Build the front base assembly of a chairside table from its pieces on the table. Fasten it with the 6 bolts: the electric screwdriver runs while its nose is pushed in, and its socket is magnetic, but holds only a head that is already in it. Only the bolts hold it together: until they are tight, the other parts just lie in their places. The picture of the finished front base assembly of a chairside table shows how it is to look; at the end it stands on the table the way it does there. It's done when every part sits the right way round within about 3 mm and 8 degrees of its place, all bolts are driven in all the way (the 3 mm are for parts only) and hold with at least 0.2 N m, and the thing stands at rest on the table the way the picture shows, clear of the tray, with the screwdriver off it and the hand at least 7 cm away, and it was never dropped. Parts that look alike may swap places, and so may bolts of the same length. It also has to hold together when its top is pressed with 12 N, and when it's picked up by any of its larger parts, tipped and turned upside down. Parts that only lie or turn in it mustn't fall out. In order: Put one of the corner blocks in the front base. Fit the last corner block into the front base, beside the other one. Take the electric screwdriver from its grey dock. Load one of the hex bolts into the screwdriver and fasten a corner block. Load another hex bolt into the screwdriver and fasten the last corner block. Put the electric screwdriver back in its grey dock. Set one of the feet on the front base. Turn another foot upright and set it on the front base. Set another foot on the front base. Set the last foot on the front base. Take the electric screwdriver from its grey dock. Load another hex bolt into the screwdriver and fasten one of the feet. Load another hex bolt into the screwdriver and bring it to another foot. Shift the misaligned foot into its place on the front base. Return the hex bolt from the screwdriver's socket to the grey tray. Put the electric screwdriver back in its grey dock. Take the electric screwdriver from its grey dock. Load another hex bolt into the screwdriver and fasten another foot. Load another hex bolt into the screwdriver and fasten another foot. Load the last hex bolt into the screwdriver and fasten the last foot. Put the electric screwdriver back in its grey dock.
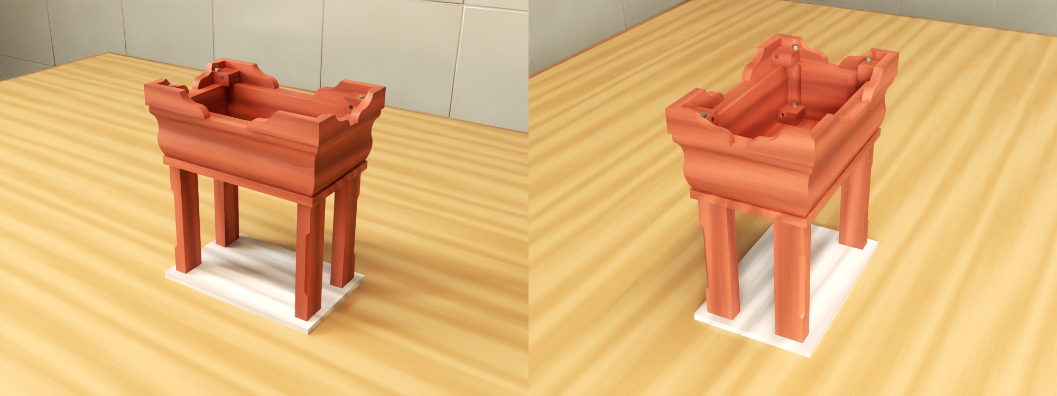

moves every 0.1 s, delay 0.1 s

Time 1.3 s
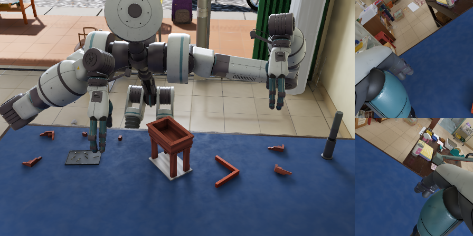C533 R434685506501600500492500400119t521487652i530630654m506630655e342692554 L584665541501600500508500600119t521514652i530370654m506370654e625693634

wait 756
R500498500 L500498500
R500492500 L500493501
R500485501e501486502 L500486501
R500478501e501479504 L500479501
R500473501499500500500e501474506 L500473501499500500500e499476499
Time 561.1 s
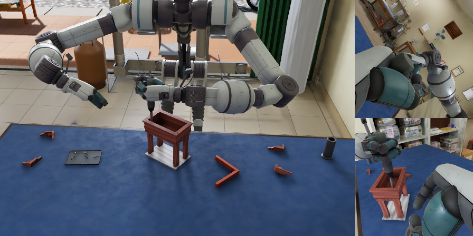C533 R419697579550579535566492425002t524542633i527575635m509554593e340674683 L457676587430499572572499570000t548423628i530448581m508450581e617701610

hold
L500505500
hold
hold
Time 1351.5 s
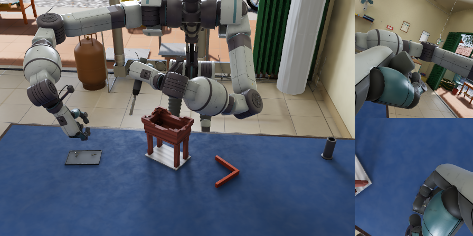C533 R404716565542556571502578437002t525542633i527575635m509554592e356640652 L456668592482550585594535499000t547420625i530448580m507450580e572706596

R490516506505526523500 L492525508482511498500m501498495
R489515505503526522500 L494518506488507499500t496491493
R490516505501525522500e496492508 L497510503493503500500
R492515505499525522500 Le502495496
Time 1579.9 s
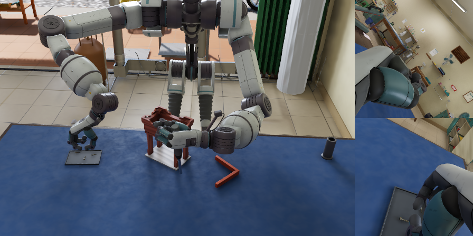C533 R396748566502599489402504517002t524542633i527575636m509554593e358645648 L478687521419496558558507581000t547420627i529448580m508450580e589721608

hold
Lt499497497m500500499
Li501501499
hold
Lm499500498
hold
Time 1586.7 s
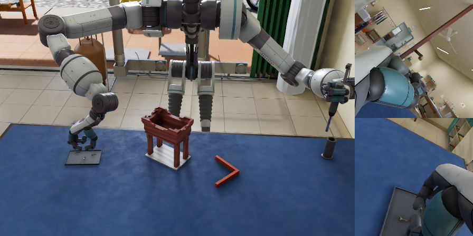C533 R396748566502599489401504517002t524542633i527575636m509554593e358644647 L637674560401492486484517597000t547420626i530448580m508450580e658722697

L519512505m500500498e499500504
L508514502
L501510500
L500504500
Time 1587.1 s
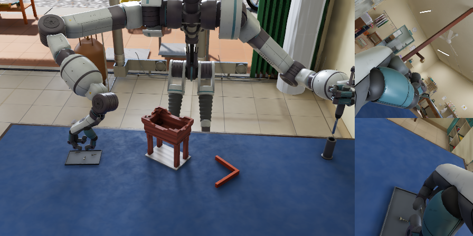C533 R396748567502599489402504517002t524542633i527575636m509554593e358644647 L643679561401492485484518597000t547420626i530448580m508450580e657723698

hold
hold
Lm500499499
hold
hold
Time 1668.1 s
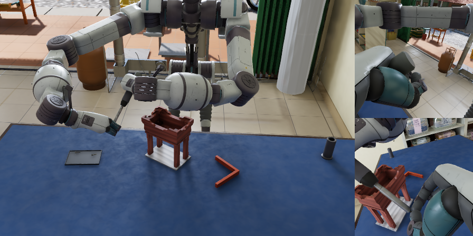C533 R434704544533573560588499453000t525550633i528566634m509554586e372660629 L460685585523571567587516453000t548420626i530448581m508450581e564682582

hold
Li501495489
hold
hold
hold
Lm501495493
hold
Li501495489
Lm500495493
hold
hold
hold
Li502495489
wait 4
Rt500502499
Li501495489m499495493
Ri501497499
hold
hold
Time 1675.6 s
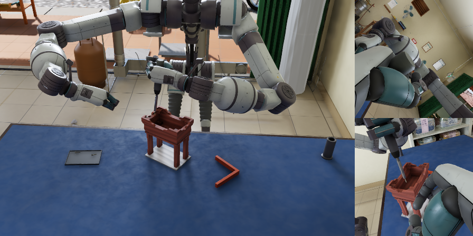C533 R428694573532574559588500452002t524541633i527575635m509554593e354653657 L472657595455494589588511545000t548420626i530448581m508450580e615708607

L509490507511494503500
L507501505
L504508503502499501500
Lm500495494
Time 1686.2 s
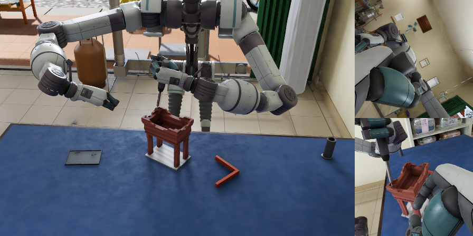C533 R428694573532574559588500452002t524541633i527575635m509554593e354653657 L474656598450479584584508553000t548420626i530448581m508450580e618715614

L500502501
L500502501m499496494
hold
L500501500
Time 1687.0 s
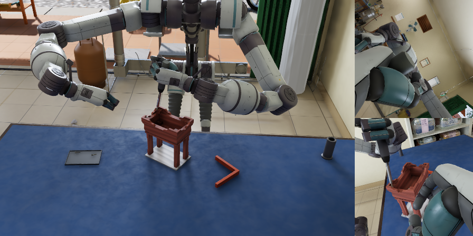C533 R428694573532574559588500452002t524541633i527575635m509554593e354653657 L475657598450480584585508553000t548420626i530448581m507450581e618715615

L501501499
L501501498m500496494
hold
L501501499
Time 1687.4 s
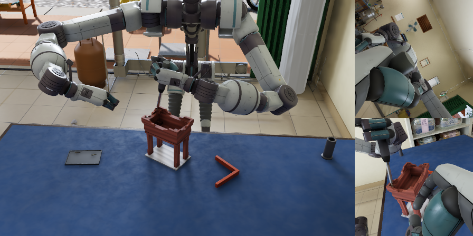C533 R428694573532574559588500452002t524541633i527575635m509554593e354653657 L475657598450480584585508553000t548420626i530448581m507450581e619715615

hold
L500501500
hold
Lm501496494
Le502497498
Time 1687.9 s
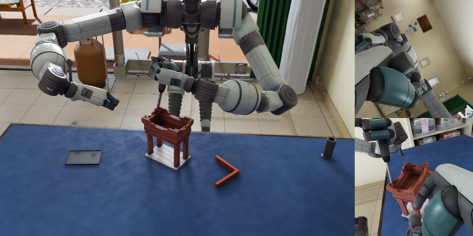C533 R428694573532574559588500452002t524541633i527575635m509554593e354653657 L475657598450480584585509553000t548420626i530448581m508450581e619715615

hold
hold
Lm500496494
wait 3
Lm499496494
hold
hold
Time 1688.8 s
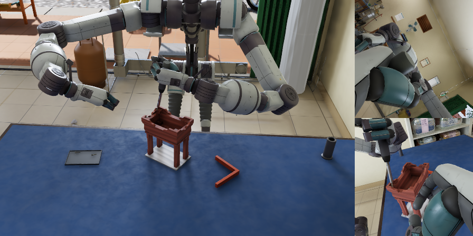C533 R428694573532574559588500452002t524541633i527575635m509554593e354653657 L475657598450480584585509553000t548420626i530448581m507450581e619714614

hold
hold
hold
hold
Lm500496494
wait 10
Lm501496494
hold
hold
hold
L499501500
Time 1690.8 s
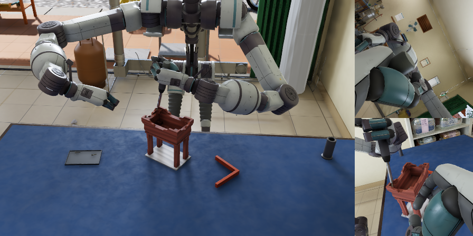C533 R428694573532574559588500452002t524541633i527575635m509554593e354653657 L475657598450480584585509553000t548420626i530448581m508450581e619714614

Lm500496494
hold
L500501500
Lm499496493
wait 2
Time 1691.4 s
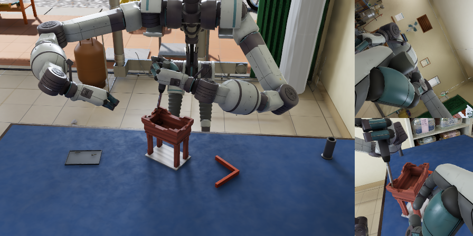C533 R428694573532574559588500452002t524541633i527575635m509554593e354653657 L475657598449480584584508553000t548420626i530448581m507450580e619714614

hold
hold
hold
hold
Lm500495494
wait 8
L500500499
L501499498
L500498499
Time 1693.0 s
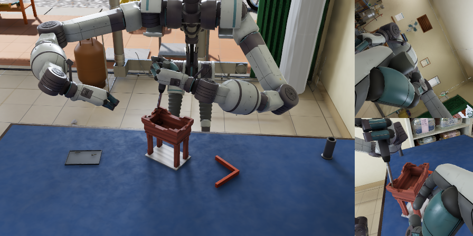C533 R428694573532574559588500452002t524541633i527575635m509554593e354653657 L475657598449480584585508553000t548420626i530448581m507450581e619714614

hold
L499497501
L499498501
L499500501m501496494
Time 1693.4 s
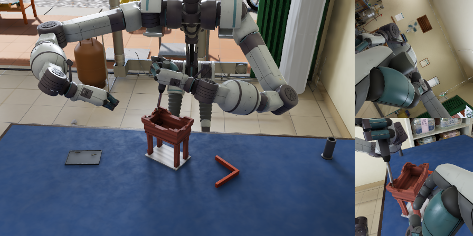C533 R428694573532574559588500452002t524541633i527575635m509554593e354653657 L475657598450479584585508553000t548420626i530448581m507450581e619714614

L499502501
hold
L500501501
hold
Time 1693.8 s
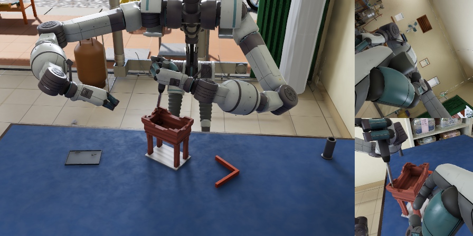C533 R428694573532574559588500452002t524541633i527575635m509554593e354653657 L475657598450480584585508553000t548420626i530448581m508450581e619715614

L501500500
L501500499m500496493
Li500494489
L501500499
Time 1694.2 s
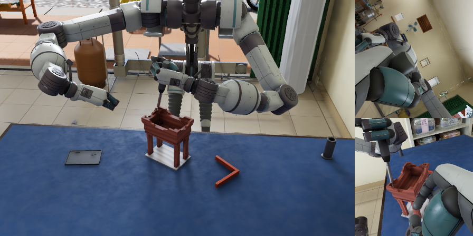C533 R428694573532574559588500452002t524541633i527575635m509554593e354653657 L475657598450480584585508553000t548420626i530448581m508450580e619715615

Lm500496494
L502500499
Li501495489
Lm500496494
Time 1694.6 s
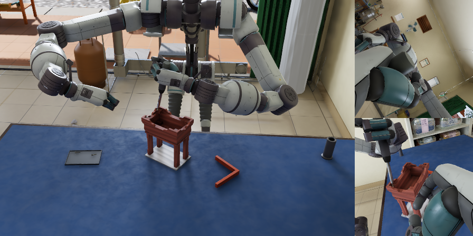C533 R428694573532574559588500452002t524541633i527575635m509554593e354653657 L475658598450479584585508553000t547420625i529448581m508450580e619715615

hold
L499500501
Li501495489
hold
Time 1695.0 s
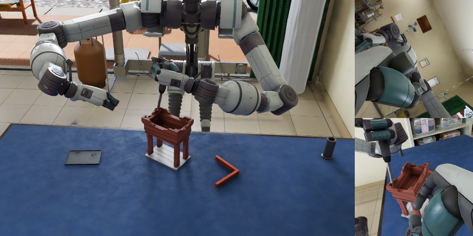C533 R428694573532574559588500452002t524541633i527575635m509554593e354653657 L475658598450479584585508553000t547420626i530448581m508450580e619715615

hold
hold
Li502495489
hold
hold
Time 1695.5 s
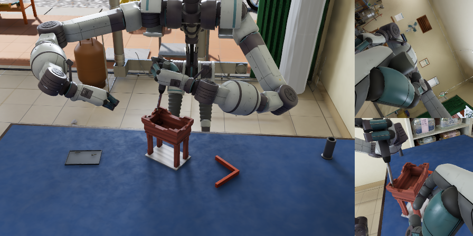C533 R428694573532574559588500452002t524541633i527575635m509554593e354653657 L475658598450479584585509553000t548420625i530448580m508450580e619715615

L500499500
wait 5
Li501494490
Lt497491494m500495495
hold
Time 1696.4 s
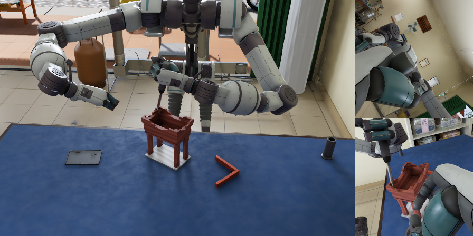C533 R428694573532574559588500452002t524541633i527575635m509554593e354653657 L475658598450479584585509553000t548420625i530448581m508450580e619715615

hold
hold
hold
hold
Li501495489m500496494
Lt496491494
hold
hold
hold
Lt496490493
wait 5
Lm499496493
hold
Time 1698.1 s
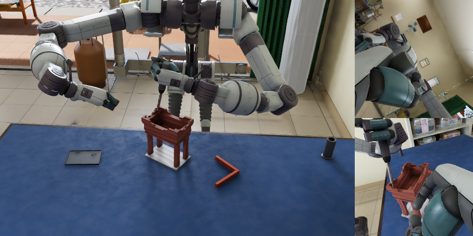C533 R428694573532574559588500452002t524541633i527575635m509554593e354653657 L475658598450479584585508553000t548420626i530448581m507450581e619715615

hold
Lm500496494
hold
hold
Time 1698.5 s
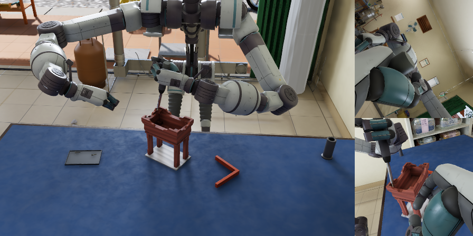C533 R428694573532574559588500452002t524541633i527575635m509554593e354653657 L475658598450479584585508553000t548420626i530448581m507450580e619715615

hold
hold
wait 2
Lm501496494
Lt496491492
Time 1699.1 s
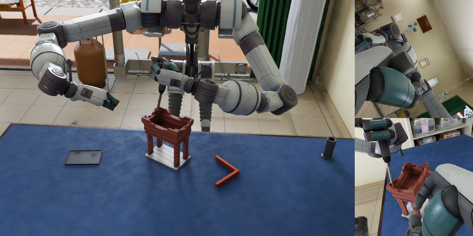C533 R428694573532574559588500452002t524541633i527575635m509554593e354653657 L475658598450479584585508553000t548420626i530448581m507450580e619715615

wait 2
Lm500496494
Lt496491494
L499500501499500499500
L497500502498500498500
L495501503498500497500
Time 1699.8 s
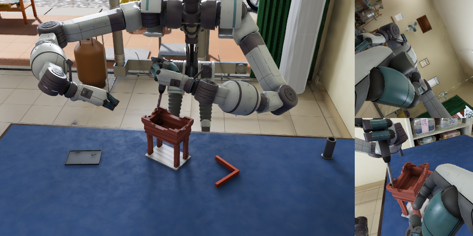C533 R428694573532574559588500452002t524541633i527575635m509554593e354653657 L475658598450480584585508553000t548420625i530448580m508450580e619715615

L495501503497500496500
L495501504
L496500504497500497500
L496501504497500497500
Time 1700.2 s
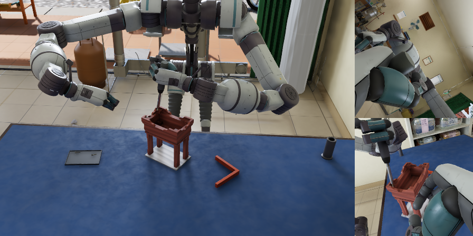C533 R428694573532574559588500452002t524541633i527575635m509554593e354653657 L473658599449483584585507552000t548420625i530448580m508450580e619712613

L496500504497500496500
L495501504497500496500
L495500504497499497500
L496501504497499497500t496491494
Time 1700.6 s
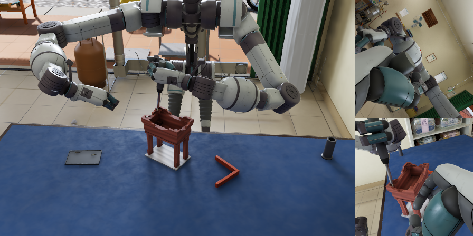C533 R428694573532574559588500452002t524541633i527575635m509554593e354653657 L471659601449488585585505552000t548420625i530448580m508450580e620709610

L496502504497500497500
L496502503497500497500
L496502503498500497500m499496495
L496501502498500497500
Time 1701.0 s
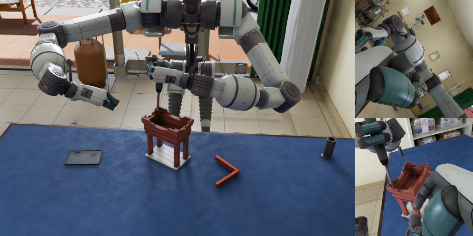C533 R428694573532574559588500452002t524541633i527575635m509554593e354653657 L469660602448492585585504552000t548420626i530448581m508450580e620707609

L496502503498500497500
L496503503497500497500
L497503503m500496494
hold
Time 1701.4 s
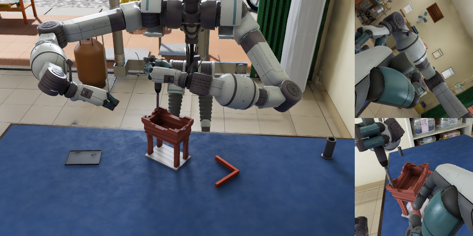C533 R428694573532574559588500452002t524541633i527575635m509554593e354653657 L468662603448496585585502552000t548420626i530448581m507450581e620705607

hold
L500500500499500499500
hold
Lm501496494
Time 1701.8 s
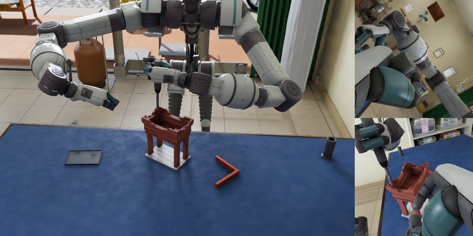C533 R428694573532574559588500452002t524541633i527575635m509554593e354653657 L467662603448496585585502552000t548420626i530448581m508450581e620705607

L500499500
hold
hold
hold
Lm500497494
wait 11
Lm499496494
hold
hold
hold
hold
Lm500496495
hold
hold
Lm501497494
hold
Lt495491493
hold
hold
hold
hold
hold
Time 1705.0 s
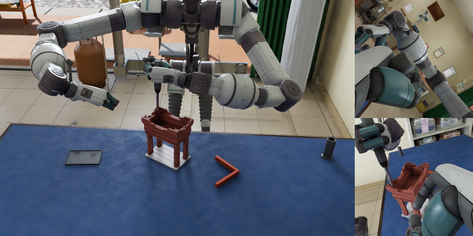C533 R428694573532574559588500452002t524541633i527575635m509554593e354653657 L467662603448496585585502552000t547420626i530448581m508450581e620705607

hold
Lm500497495
hold
hold
Lt496491494
hold
hold
Lt496491493m499496494
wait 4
Lm500496495
hold
L500501501
L499502501499500498500
Lm501497494
L499501500i502495489
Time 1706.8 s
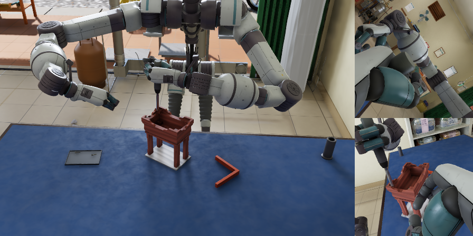C533 R428694573532574559588500452002t524541633i527575635m509554593e354653657 L467662604448497585585501552000t547420626i530448581m507450581e620704607

L500501500500500500500
Le502497499
hold
hold
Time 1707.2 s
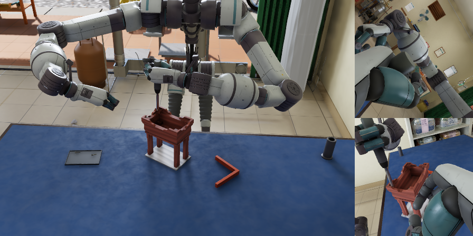C533 R428694573532574559588500452002t524541633i527575635m509554593e354653657 L467663604448497585585501552000t548420626i530448580m508450580e620704606

Li501495489
hold
Lm500496494
hold
hold
Lm499497494
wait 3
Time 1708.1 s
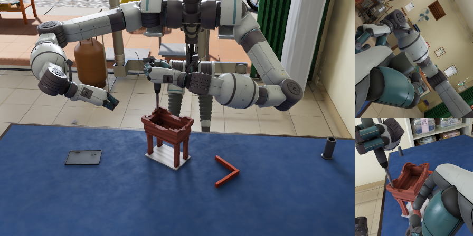C533 R428694573532574559588500452002t524541633i527575635m509554593e354653657 L467663604448497585585501552000t548420626i530448580m507450581e620704606

hold
hold
Lm500496495
hold
hold
Lt497491493
Li501495489
hold
Lm500497494
Lt496491494
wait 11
Li500494489m501497494
hold
hold
hold
Lm500497494
Li501495489
hold
hold
hold
hold
hold
Lm500497494
Li501495489
hold
hold
Lm499497494
hold
hold
Li502495490
hold
Lm500496495
hold
hold
Lm500497494
hold
hold
Li501495490
hold
hold
hold
hold
Lm501497494
L500501500
L501502499501500500500
hold
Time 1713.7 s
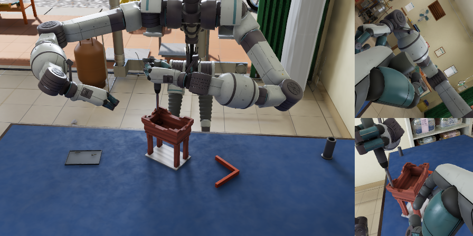C533 R428694573532574559588500452002t524541633i527575635m509554593e354653657 L467663604448497585585501552000t548420626i530448580m508450581e620704606

L500502500
L500502500m500497494
L500503499502499500500i500495489
L500503499
L500504499m499496494
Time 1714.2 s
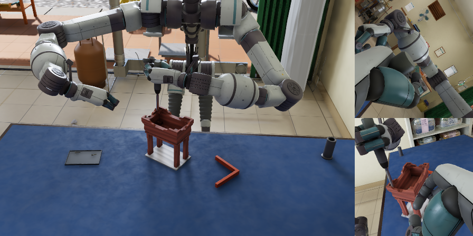C533 R428694573532574559588500452002t524541633i527575635m509554593e354653657 L467663603448497585585501552000t548420626i530448580m508450581e620704607

hold
hold
L500503500
Li501495489
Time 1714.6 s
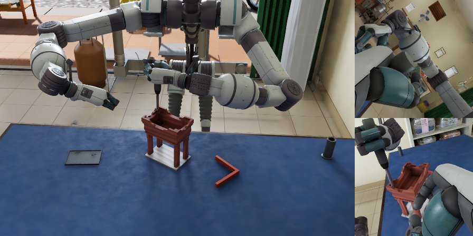C533 R428694573532574559588500452002t524541633i527575635m509554593e354653657 L467663603448497585585501552000t548420626i530448580m507450581e620704607

hold
L500503499
hold
L500503499502500501500
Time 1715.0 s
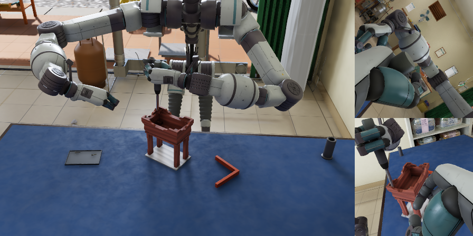C533 R428694573532574559588500452002t524541633i527575635m509554593e354653657 L467664604448497585585501552000t548420626i530448580m507450581e620704607

Lm500497495
hold
hold
hold
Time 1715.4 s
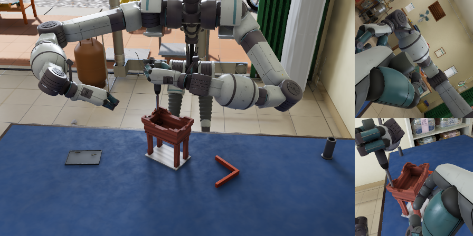C533 R428694573532574559588500452002t524541633i527575635m509554593e354653657 L467664604448497585585501552000t548420626i530448581m507450581e620705607

Li501495490
Lt496491493
hold
Lm501497494
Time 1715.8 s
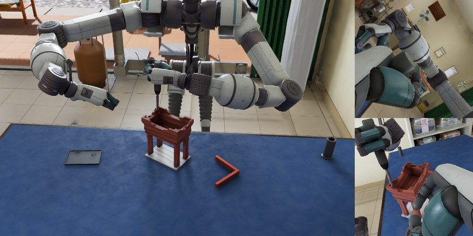C533 R428694573532574559588500452002t524541633i527575635m509554593e354653657 L467664604448497585585501552000t548420626i530448581m507450581e620705607

hold
hold
Lm500497494
hold
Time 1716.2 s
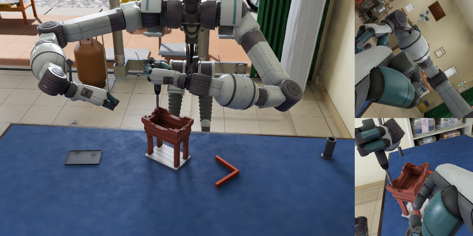C533 R428694573532574559588500452002t524541633i527575635m509554593e354653657 L467664603448497585585501552000t548420625i530448581m508450581e620705607

Lt496491494
L500501500i502495489
hold
hold
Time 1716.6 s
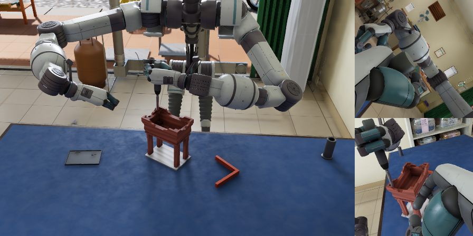C533 R428694573532574559588500452002t524541633i527575635m509554593e354653657 L467664604448497585585501552000t548420626i530448580m508450581e620705607

hold
Lm499497494
Li501495490
hold
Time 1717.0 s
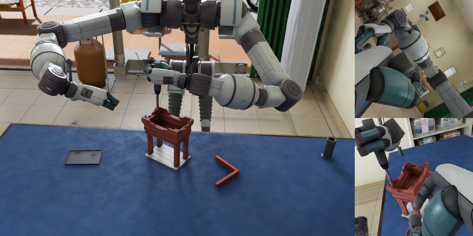C533 R428694573532574559588500452002t524541633i527575635m509554593e354653657 L467664604448497585585501552000t548420626i530448580m508450580e620705607

hold
L500502500501500500500
hold
hold
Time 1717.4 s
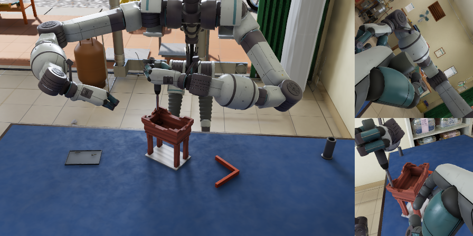C533 R428694573532574559588500452002t524541633i527575635m509554593e354653657 L467664604448497585585501552000t548420626i530448580m507450580e620705607

hold
Lm500497495
hold
hold
